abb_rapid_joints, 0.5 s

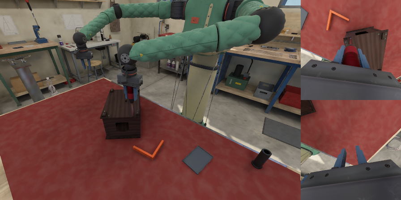R joints 90 65 -108 86 -89 72 -24, 800 -586 1042, 0 0 -100, 70 -71 0, 30. L joints 87 22 -101 79 89 -77 78, 886 9 1060, 0 0 -100, 34 -94 0, 37. Torso joints 874. Base. Camera 1266 454 1434, -63 -53 -56, -65 76 1
T_ROB_R: MoveAbsJ [90.1,64.9,-108.0,86.0,-89.0,71.7,-23.8], vmax, fine, tool0;
T_ROB_R: g_MoveTo 30.1;
T_ROB_L: MoveAbsJ [86.9,21.7,-101.4,79.4,89.1,-76.6,78.3], vmax, fine, tool0;
T_ROB_L: g_MoveTo 36.6;
Set_torso [874.3];
Set_base [0.0,0.0,0.0];

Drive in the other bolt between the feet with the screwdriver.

T_ROB_R: MoveAbsJ [90.1,65.0,-108.0,86.2,-89.0,71.7,-23.8], vmax, fine, tool0;
T_ROB_L: MoveAbsJ [88.1,22.3,-100.4,80.7,89.6,-78.1,78.7], vmax, fine, tool0;
T_ROB_L: g_MoveTo 0.0;
